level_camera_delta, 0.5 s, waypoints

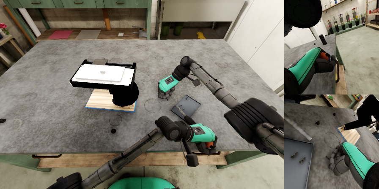R 131 532 422, 3 100 1, -94 3 -33, 0, tips 17 41 107, 19 53 108, 7 43 73, -10 40 65, -21 39 59. L 250 491 134, 37 90 -22, -91 30 -30, 0, tips 36 -64 103, 20 -36 70, 5 -35 70, -9 -32 64, -22 -32 59. Base. Camera 531, 0 77 64, 100 0 0

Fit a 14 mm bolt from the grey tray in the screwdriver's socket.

R500503499500500500500t501504497i501497498m500500494r500500494l501501496 L487514559493497495500t499499499i501491485m499492488r499487491l500492490 B500500500
